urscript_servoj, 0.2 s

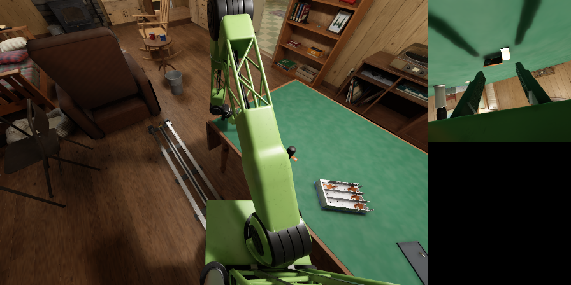R joints -15 53 120 -68 54 -7, 719 -13 40, -1 -78 -62, 100 -3 3, 63. Torso joints 638. Base. Head 0 54. Camera 13 195 790, 59 0 -81, 0 -100 0
servoj([-0.2589, 0.9176, 2.0886, -1.1921, 0.9429, -0.1302])
rq_move(102)
set_torso([0.638])
set_base([0.000, 0.000, 0.0000])
set_head([-0.0010, 0.9441])

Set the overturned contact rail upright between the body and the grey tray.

servoj([-0.2565, 0.9373, 2.0883, -1.2080, 0.9351, -0.1072])
set_base([0.000, 0.000, 0.0001])
